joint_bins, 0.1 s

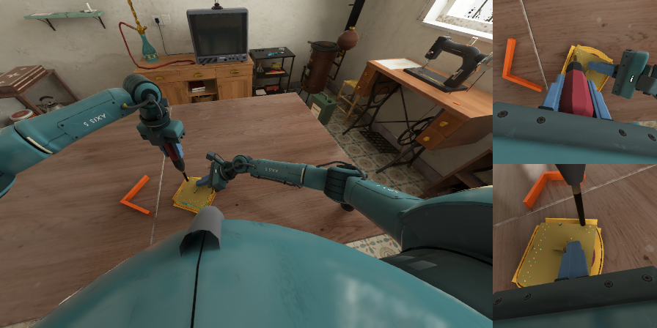R joints 47 17 -77 71 -84 30 -56, 484 97 35, 15 82 -55, 98 -17 1, 0. L joints 78 32 -80 88 -101 93 35, 509 146 191, 1 1 -100, -34 -94 -1, 33. Torso joints 422. Base. Camera 103 -15 584, 62 -12 -77, -20 -98 0

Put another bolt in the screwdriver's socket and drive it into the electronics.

128 128 128 128 128 128 128 0 128 128 128 128 128 128 128 0 128 128 128 128
